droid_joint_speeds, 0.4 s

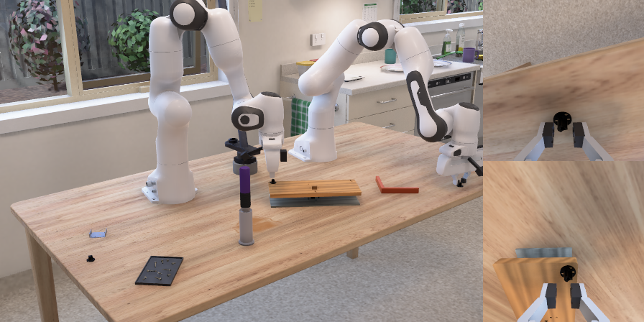R joints 77 0 -27 165 -2 14 -1, 282 -88 92, 1 0 -100, -80 60 -1, 16. L joints -15 38 0 114 0 28 -28, 639 510 22, -1 0 -100, -24 -97 0, 22. Camera 1763 -1279 768, -77 55 -31, 59 81 -2

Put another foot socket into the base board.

[-0.40, -0.64, -0.26, 0.06, -0.73, 0.55, 0.46, 0.80, -0.01, 0.02, 0.01, -0.01, 0.00, -0.01, -0.01, 0.97]
